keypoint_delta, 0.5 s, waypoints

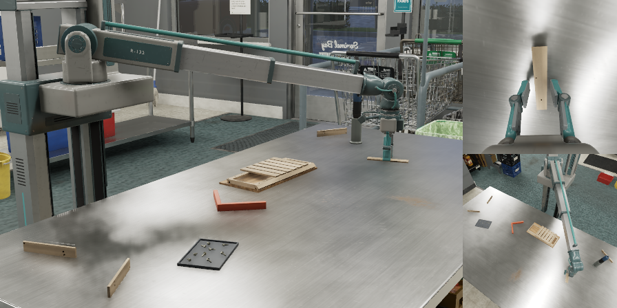R 525 558 2134, 0 100 0, 36 0 93, 38. Base. Camera 578, 0 25 97, 100 1 0

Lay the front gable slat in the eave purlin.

R502504501506500519494500485 B500499500
